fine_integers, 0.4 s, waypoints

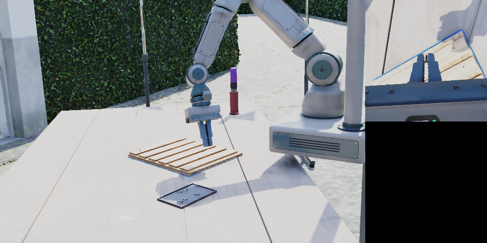R 343 310 84, -27 22 -94, 63 78 0, 6. Base. Camera -453 1706 574, 52 -82 -25, -85 -53 -4
34266,31014,8366,-9348,-26458,-1689,604,0,0,0

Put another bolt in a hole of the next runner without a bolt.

37089,20156,8156,-11946,-28468,-307,2,0,1,3
